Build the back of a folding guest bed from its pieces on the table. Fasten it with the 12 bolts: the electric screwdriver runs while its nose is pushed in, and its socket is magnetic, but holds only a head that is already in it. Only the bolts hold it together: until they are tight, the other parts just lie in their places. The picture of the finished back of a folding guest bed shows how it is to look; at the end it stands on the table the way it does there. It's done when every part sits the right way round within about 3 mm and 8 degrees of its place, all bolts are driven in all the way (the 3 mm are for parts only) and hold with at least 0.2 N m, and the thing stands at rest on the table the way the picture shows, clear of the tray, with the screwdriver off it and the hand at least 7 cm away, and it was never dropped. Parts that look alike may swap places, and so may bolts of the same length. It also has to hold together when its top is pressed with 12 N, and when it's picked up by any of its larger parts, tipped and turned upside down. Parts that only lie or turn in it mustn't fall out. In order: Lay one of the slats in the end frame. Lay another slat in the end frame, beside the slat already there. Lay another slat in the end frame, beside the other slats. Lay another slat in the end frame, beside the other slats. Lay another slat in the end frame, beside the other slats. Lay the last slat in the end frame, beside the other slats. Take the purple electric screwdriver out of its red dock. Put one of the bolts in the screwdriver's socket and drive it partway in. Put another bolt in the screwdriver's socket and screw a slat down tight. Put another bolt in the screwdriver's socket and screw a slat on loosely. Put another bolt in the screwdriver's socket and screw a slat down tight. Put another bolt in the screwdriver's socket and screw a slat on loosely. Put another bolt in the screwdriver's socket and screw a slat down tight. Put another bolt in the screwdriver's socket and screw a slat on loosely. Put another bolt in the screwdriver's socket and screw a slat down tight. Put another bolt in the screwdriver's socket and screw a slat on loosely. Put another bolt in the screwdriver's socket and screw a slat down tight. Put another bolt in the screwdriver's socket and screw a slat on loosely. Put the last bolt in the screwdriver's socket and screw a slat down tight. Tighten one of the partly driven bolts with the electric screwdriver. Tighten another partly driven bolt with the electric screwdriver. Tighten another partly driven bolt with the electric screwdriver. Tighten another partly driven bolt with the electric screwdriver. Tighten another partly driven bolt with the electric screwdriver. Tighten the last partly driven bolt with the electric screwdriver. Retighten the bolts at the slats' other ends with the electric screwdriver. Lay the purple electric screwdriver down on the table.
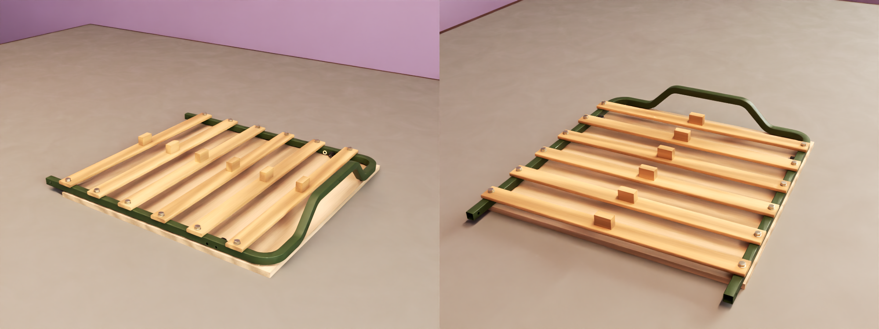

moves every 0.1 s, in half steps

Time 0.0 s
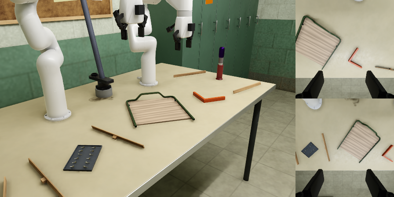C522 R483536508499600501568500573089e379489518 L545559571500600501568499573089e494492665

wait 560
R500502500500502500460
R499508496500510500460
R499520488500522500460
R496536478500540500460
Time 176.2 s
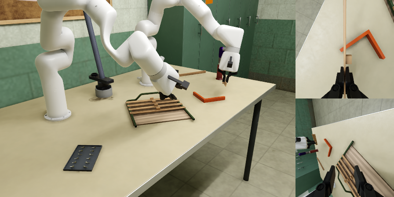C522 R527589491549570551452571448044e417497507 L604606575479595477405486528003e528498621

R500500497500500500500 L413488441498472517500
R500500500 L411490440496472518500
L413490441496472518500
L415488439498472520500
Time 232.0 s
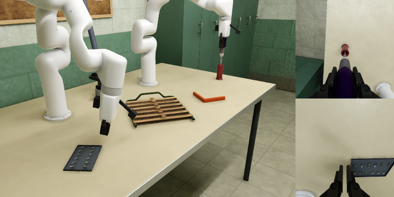C522 R453615455478598500492499400008e405492511 L624571661500600499446499416036e522493634

R426508451498508507500
R441516463496506505500
R466518479
R480518490500502503500
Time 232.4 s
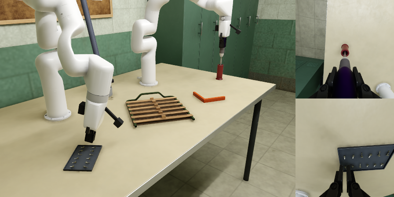C522 R442618448475597500488497401008e404492509 L624571661501600499446499416036e522493634

R493512498
hold
hold
hold
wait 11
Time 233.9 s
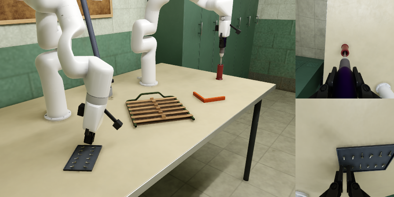C522 R442619448474597500488497401008e405492508 L624571661501600499446499416036e522493634

R500504500
R501508502500498500500
R501512502
R503514500500496500500
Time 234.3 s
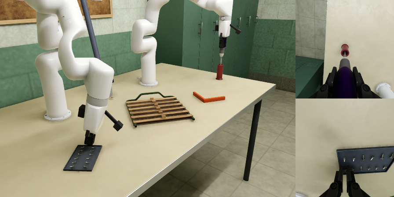C522 R442621448474597500489497401008e406492508 L624571661501600499446499416036e522493634

R501516502
R501514502
R500510500e512504503
R500506497
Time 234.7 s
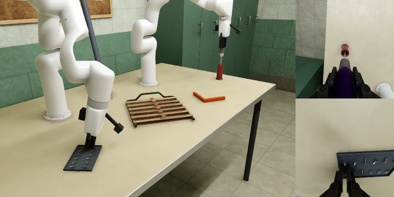C522 R442624449474597500490497401008e409493507 L624571661501600499446499416036e522493634

R499504496
R501504494
R502504496
R500504497
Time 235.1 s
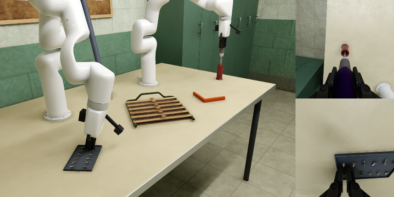C522 R442625448474597500490497401008e410494507 L624571661501600499446499416036e522493634

hold
R500502497
R500502497499500498492
hold
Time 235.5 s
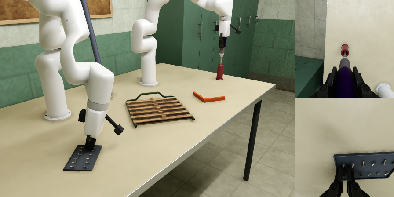C522 R443625447475597499490497401004e410494507 L624571661501600499446499416036e522493634

R497502500500500500500
hold
R498502501
hold
hold
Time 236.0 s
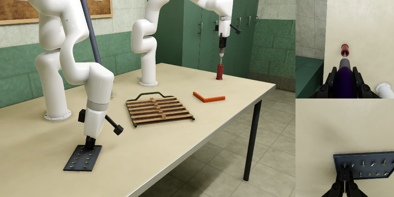C522 R442625447475597499490497401002e410494507 L624571661501600499446499416036e522493634

hold
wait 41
L499498498
R500496500 L491498492
R501490502 L481498482
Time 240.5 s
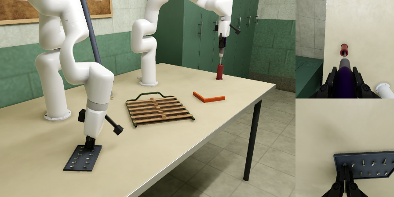C522 R442624447474597499490497401002e410494507 L623571660501600499446499416036e521492634

R502476503503498498500 L467494465
R503468508508494494500 L451494447500502500500
R506470518517486487500 L432496426
R510478533528476478500 L419498411493504508500e432502598
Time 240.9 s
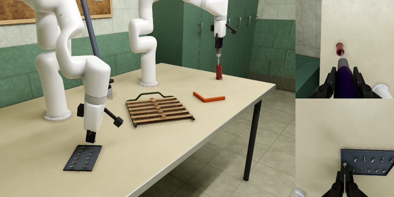C522 R443619449479598504496503400002e404492508 L615570652505600503446505416039e507489649

R513486546538468468500 L416500408
R517494555545462457500 L419498411489504509500
R519498561546458449500 L423496418491504505500
R519496561543458444500 L428490424
